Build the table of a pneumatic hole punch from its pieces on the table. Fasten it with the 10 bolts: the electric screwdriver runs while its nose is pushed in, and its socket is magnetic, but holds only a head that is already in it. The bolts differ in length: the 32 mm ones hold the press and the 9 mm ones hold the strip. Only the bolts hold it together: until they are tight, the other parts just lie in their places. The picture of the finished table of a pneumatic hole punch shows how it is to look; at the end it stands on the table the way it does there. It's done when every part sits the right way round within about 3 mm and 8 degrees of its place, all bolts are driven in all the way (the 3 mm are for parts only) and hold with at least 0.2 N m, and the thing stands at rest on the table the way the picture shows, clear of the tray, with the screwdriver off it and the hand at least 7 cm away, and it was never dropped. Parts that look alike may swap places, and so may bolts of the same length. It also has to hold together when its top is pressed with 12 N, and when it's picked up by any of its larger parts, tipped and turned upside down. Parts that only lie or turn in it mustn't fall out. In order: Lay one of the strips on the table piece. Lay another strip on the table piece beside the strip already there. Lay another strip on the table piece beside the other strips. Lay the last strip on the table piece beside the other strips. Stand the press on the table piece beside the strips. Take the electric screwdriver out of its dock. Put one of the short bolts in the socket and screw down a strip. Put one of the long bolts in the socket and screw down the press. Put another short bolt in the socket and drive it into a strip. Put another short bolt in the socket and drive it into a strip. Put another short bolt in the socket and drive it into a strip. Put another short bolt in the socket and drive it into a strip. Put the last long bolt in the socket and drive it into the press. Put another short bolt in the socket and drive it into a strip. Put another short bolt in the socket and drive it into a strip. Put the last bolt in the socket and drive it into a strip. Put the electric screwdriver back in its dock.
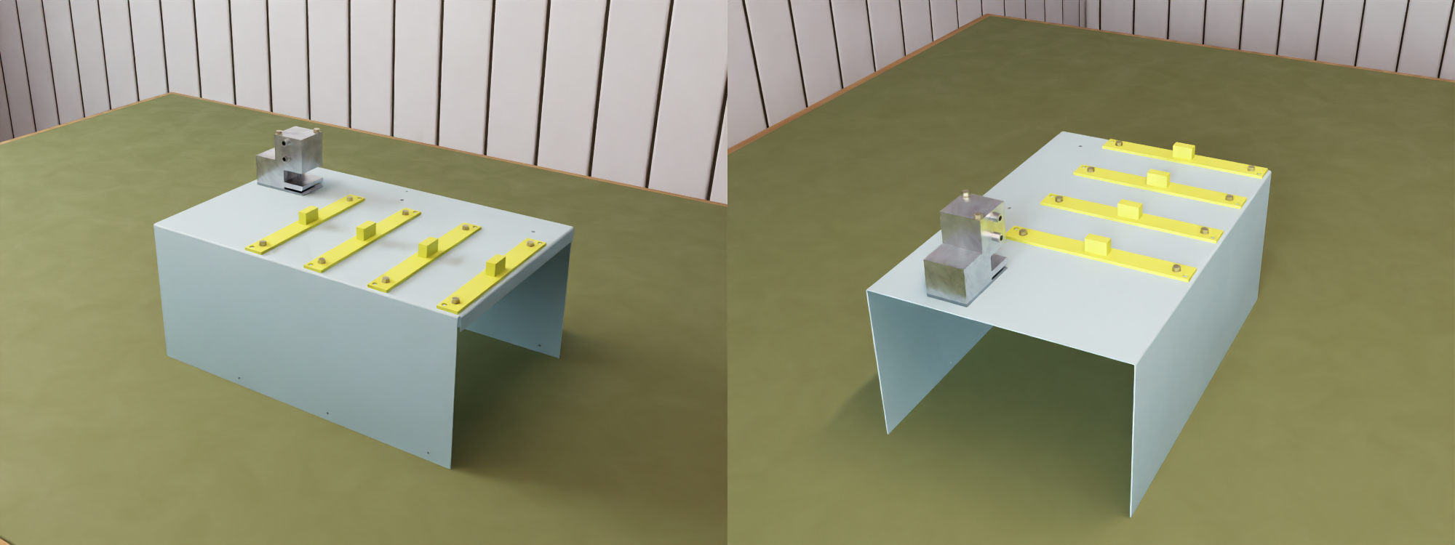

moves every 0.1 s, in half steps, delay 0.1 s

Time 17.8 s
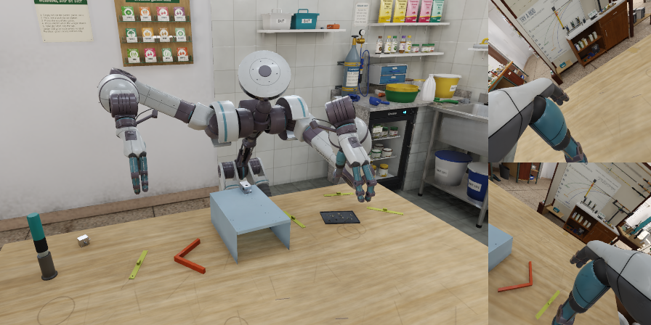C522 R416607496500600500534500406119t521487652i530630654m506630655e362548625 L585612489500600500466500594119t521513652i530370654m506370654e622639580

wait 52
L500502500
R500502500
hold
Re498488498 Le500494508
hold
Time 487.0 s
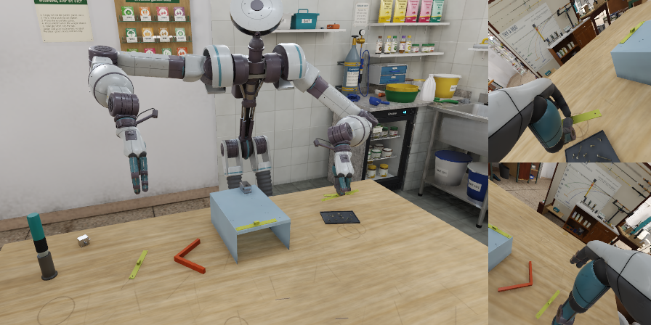C522 R416607496500600500534500406119t521487652i530630654m506630654e351523616 L594648547500600493492507599000t524453633i527430635m509444578e656609676

L404470458500486500500
L404468460498486498500e431534408
L404468460498486498500
L404468458498486498500
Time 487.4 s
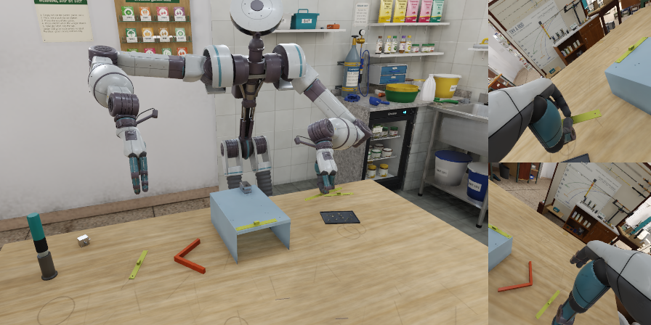C522 R416607496500600500534500406119t521487652i530630654m506630654e351523616 L575641539501600493482507598000t524453633i527430635m509444578e644618658

L404474456500486500500e419520409
L406478456500486500500
L404480458498486500500
L402486460498486500500e411508422
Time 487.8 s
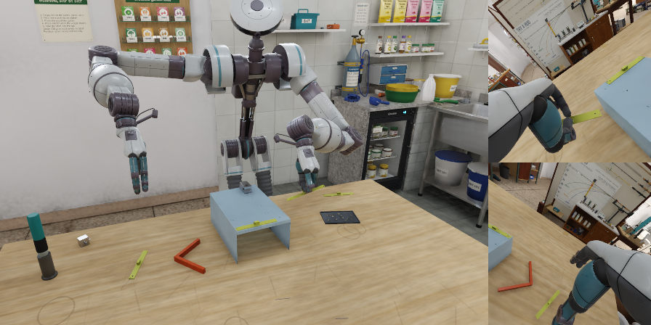C522 R416607496500600500534500406119t521487652i530630654m506630654e351523616 L557636530501600493473507596000t524453633i527430635m509444578e628622639

L402490460498486498500
L402492458500486498500
L402498458500486500500e404500434
L402500456498486500500
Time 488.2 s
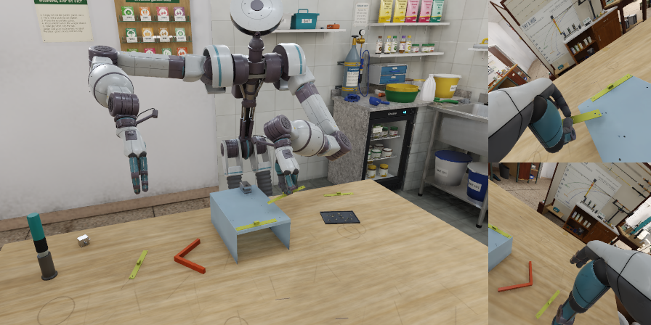C522 R416607496500600500534500406119t521487652i530630654m506630654e351523616 L537634522502600493463508593000t524453633i527430635m509444578e609623624

L402502458498486500500
L404506462498486500500e405490452
L410510464498488500500
L426520471498490500500e434484468
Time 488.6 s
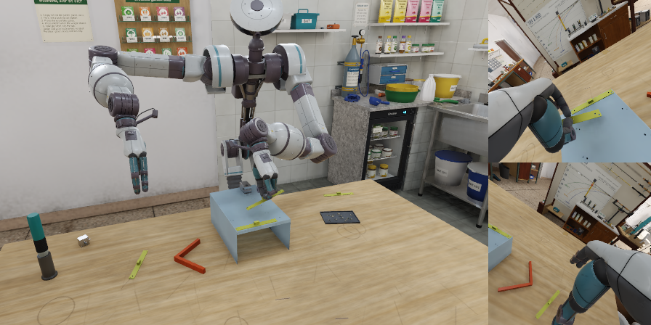C522 R416607496500600500534500406119t521487652i530630654m506630655e351523616 L517635513503600492454508588000t524453633i527430635m509444578e589622613

L441532478498492500500e464476468
L465534484498494500500e496468470
L481532489498496500500e507472476
L494526494
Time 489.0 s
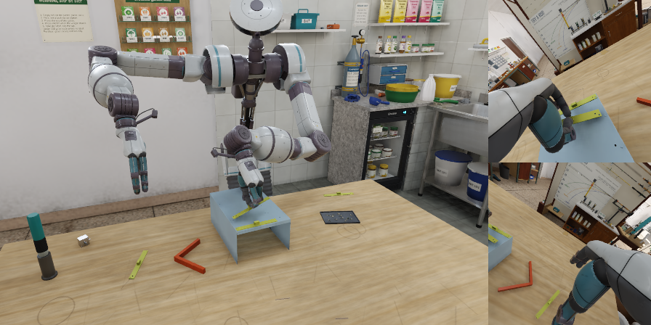C522 R416607496500600500534500406119t521487652i530630654m506630654e351523616 L507641509504600492449509586000t524453633i527430635m509444578e580617606

L498518500
L500510502
hold
hold
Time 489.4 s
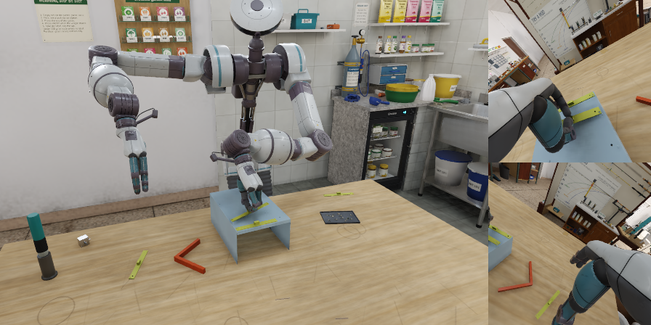C522 R416607496500600500534500406119t521487652i530630654m506630654e351523616 L506644509504600491449509585000t525453633i527430635m509444578e581616605

hold
hold
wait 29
Lt500493497
hold
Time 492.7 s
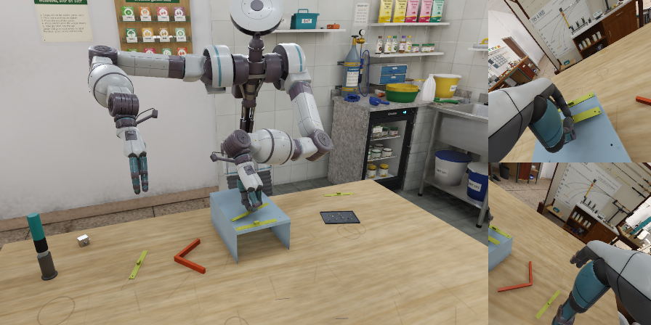C522 R416607496500600500534500406119t521487652i530630654m506630654e351523616 L506644509504600491449509585000t525453633i527430635m509444578e581616605

hold
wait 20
Li501506497
hold
hold
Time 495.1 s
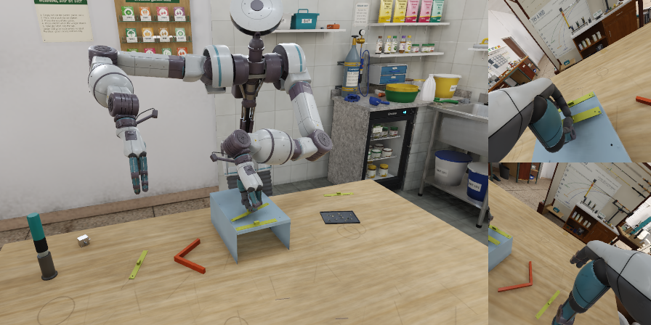C522 R416607496500600500534500406119t521487652i530630654m506630654e351523616 L506644509504600491449509585000t525453633i527430635m509444578e581616605

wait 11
L500502500
hold
L500506500
L500508500
L500510502
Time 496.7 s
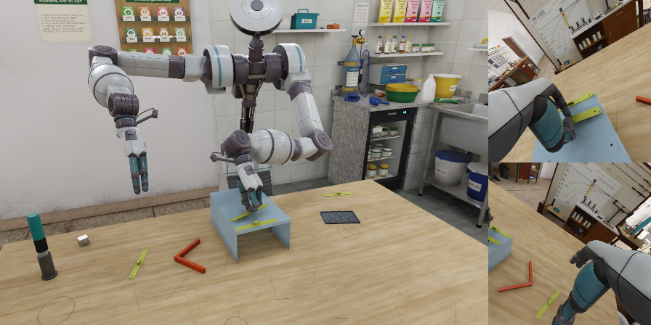C522 R416607496500600500534500406119t521487652i530630654m506630654e351523616 L506644509504600491449509585000t525453633i527430635m509444578e581616605

L500510502e504498500
L500510500i501507497
L502508498
hold
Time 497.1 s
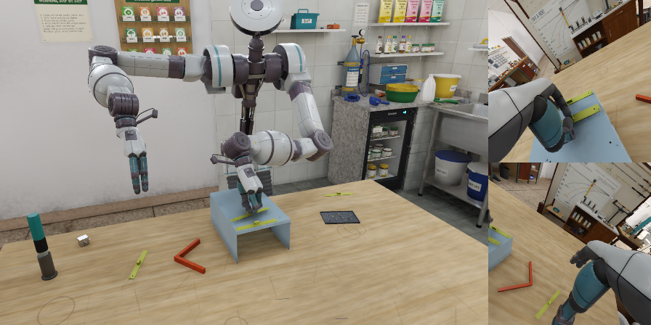C522 R416607496500600500534500406119t521487652i530630654m506630654e350523616 L506646509504600491449509585000t524452633i527430635m509444578e581616606

L500502500
L500500500
hold
hold
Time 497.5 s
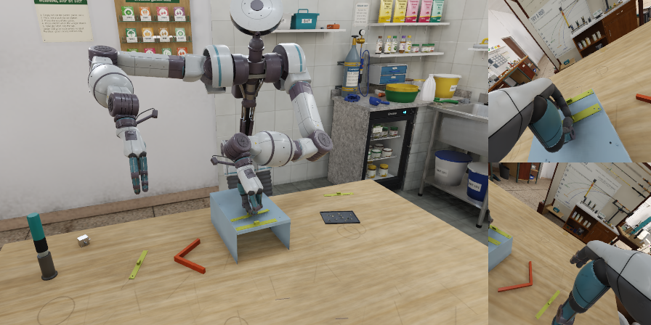C522 R416607496500600500534500406119t521487652i530630654m506630654e350523616 L506647509504600491449509585000t524452633i527431635m509444578e581617606

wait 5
Li501506497
hold
hold
Lt501495497i501505498
Lt500498499i500502499
Lt500501500i500499500
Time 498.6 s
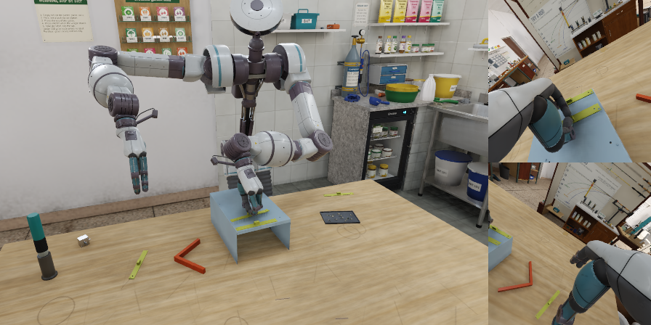C522 R416607496500600500534500406119t521487652i530630654m506630655e350523616 L507647509504600491449509585000t524452633i527431635m509444578e581617606

hold
Lt500502500i500498500
Lt500503500i500497500m500501502
Lt500503500i499497500m500501507
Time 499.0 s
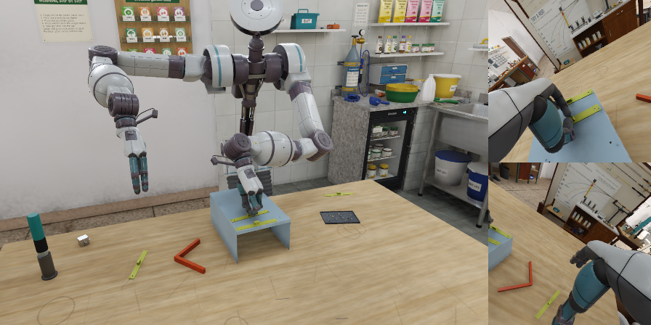C522 R416607496500600500534500406119t521487652i530630654m506630654e350523616 L506647509504600491449509585000t524454633i527429635m509444578e581617606

Lm500500507
Li500499500m500500507
Lm500500507
Lm500501506
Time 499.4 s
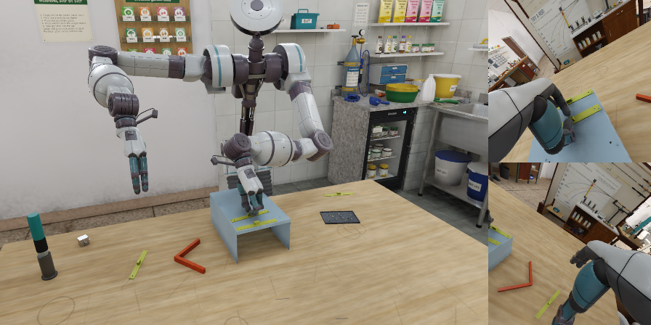C522 R416607496500600500534500406119t521487652i530630654m506630654e350523616 L506647509504600491449509585000t524456633i527427635m509445587e581617606

hold
Lm500500502
hold
L500498500
L500492500
L502486500t500501500i499499500
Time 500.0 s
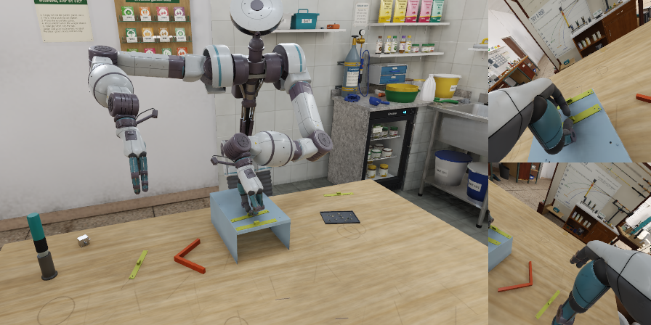C522 R416607496500600500534500406119t521487652i530630654m506630654e350523616 L507647509504600491449509585000t524456633i527427635m509446593e581617606

L504482502502500500500
L510480505504500502500i500499500
L514478507504502502500
L516480507506502502500
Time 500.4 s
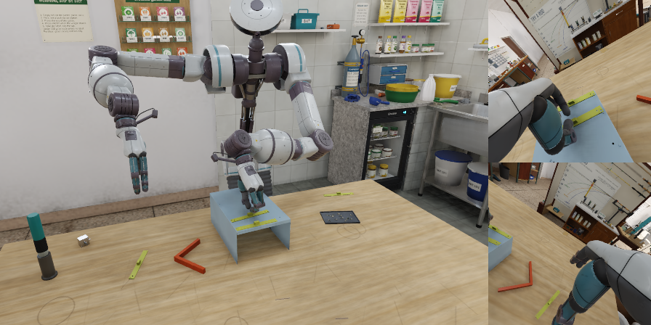C522 R416607496500600500534500406119t521487652i530630654m506630655e350523616 L507644509503600492449508586001t524457633i527426635m509446593e582616605

L512486507
L510492505504500500500
L506496502
L502498500502500500500
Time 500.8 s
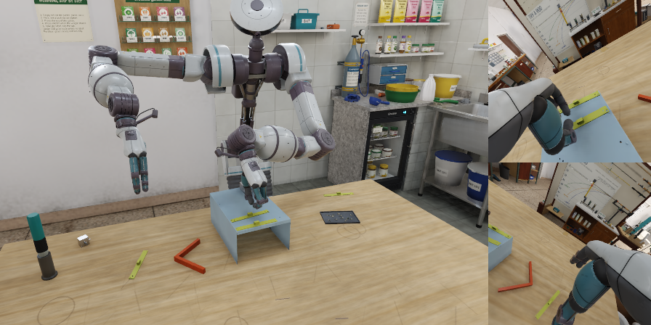C522 R416607496500600500534500406119t521487652i530630654m506630654e350523616 L510641511502600495450505586001t524457633i527426635m509446593e584615605

hold
L500500500
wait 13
L498502500
L496506498500498500500
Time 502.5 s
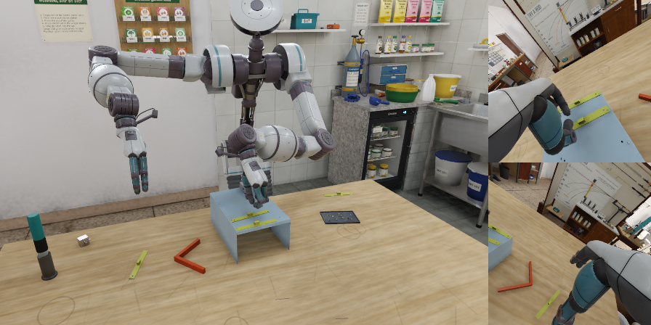C522 R416607496500600500534500406119t521487652i530630654m506630654e350523616 L510640511502600496450505586001t524457633i527426635m509446593e584615605

L492514498500496500500e492498496
L490520495500492500500e491494491
L488524495500492500500e491490487
L488526493500492500500e491490487
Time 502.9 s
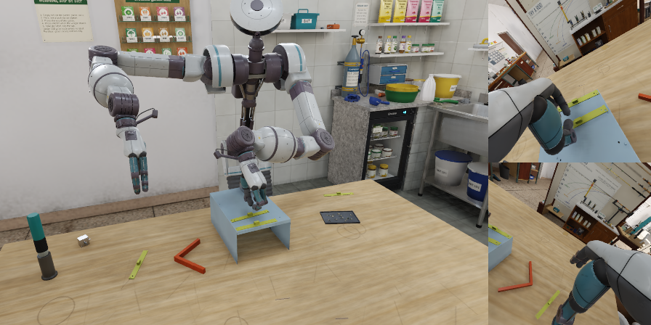C522 R416607496500600500534500406119t521487652i530630654m506630654e351523616 L509643510502600496447504585001t524457633i527426635m509446593e583615605

L490526493500494500500e495488490
L494522496500496500500t500497499i500502499m500500499e499488490
L496514498500498500500t501495498i501505498m500501496e505486490
L498510500t501494498i501506498e509486491
